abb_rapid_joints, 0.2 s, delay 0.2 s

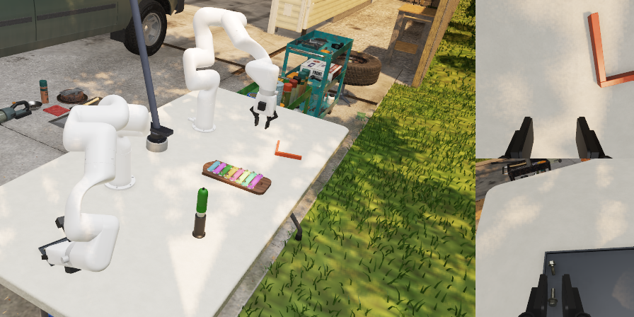R joints -57 52 4 82 -38 98 162, 200 -783 43, -84 20 -50, 30 94 -14, 15. L joints 28 -23 -23 151 -12 50 106, 390 301 150, 0 0 -100, 100 4 0, 45. Camera 1058 -1475 1010, -35 80 -49, 88 46 12
T_ROB_R: MoveAbsJ [-57.4,51.9,4.0,82.3,-37.6,98.3,162.1], vmax, fine, tool0;
T_ROB_R: g_MoveTo 15.0;
T_ROB_L: MoveAbsJ [28.5,-22.8,-23.4,151.3,-11.5,50.2,106.4], vmax, fine, tool0;
T_ROB_L: g_MoveTo 44.7;

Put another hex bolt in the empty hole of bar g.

T_ROB_R: MoveAbsJ [-57.4,52.1,3.9,82.3,-37.9,97.8,161.8], vmax, fine, tool0;
T_ROB_L: MoveAbsJ [28.4,-22.8,-23.3,151.3,-11.6,50.2,106.5], vmax, fine, tool0;
